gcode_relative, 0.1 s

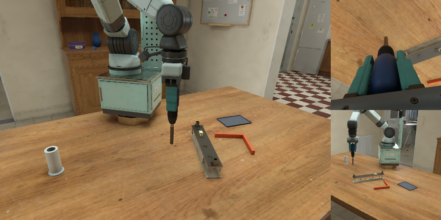R 366 280 251, 0 0 -100, -100 -7 0, 36. Camera 911 387 472, -89 -21 -40, -24 97 2

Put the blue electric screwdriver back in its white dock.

G91 G1 X7.5 Y-21.0 Z2.7 A0.1 B-0.1 C-2.8 S0.9
